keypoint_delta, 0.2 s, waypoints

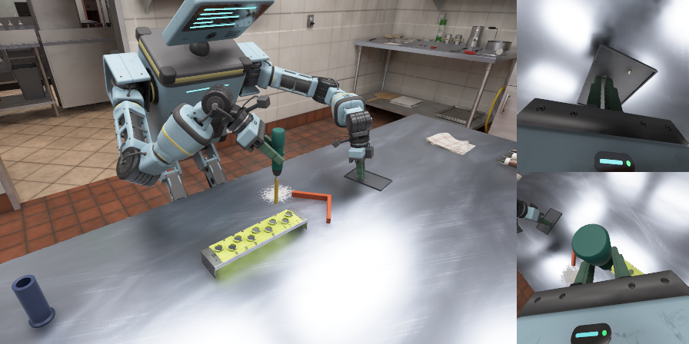R 54 364 722, 73 69 -5, -6 0 -100, 29. L 385 585 1000, 18 98 -12, 55 0 84, 8. Base. Camera 601, 0 49 87, 100 0 0

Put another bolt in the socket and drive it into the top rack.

R500499500498500471501500530 L500501500502500504498500496
